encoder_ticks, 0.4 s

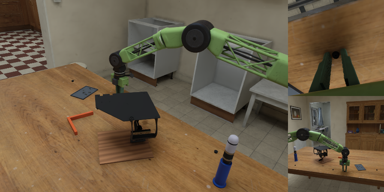R joints 14 73 48 0 60 -74, 1120 -264 -1, -1 0 -100, -87 50 1, 22. Torso joints 651. Base. Camera 708 815 643, 20 -85 -48, -96 -26 5
2206,2873,2591,2043,2727,1205,22,651,0,0,2048

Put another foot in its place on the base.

2206,2874,2591,2043,2727,1205,10,651,0,0,2048
